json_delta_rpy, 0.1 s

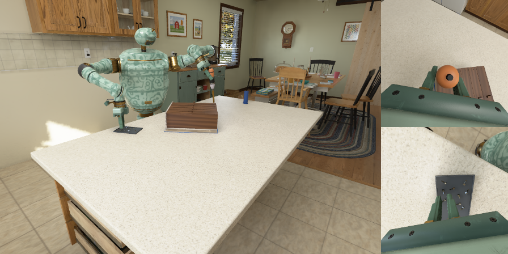R 584 -233 799, -1 0 -100, -92 38 1, 14. L 552 370 1053, 38 47 -79, 74 -67 -4, 35. Base. Camera 1854 -268 1240, -88 33 -35, 35 94 0

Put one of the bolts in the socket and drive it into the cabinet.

{"left": {"position": {"x": 2.5, "y": 4.1, "z": 0.1}, "rotation": {"roll": -0.9, "pitch": 0.4, "yaw": 0.0}, "grip": 0.00}}
